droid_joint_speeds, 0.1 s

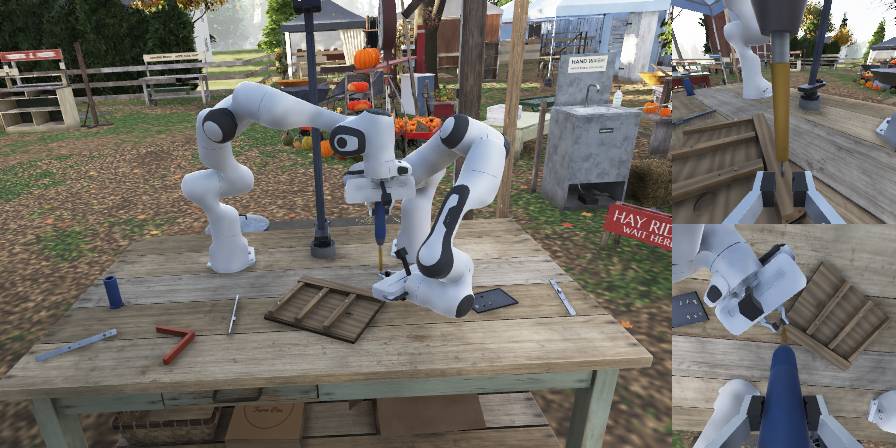R joints 20 25 44 92 -18 71 63, 420 190 331, 0 0 -100, 9 -100 0, 32. L joints -37 48 38 117 25 93 34, 432 204 124, -76 -64 -6, -65 76 0, 14. Camera 1645 69 798, -93 -1 -38, 1 100 -5

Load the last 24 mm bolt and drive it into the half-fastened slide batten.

[-0.19, -0.27, 0.07, 0.32, 0.16, -0.11, -0.10, 1.00, -0.15, -0.13, -0.13, -0.14, -0.26, 0.15, -0.21, 0.83]
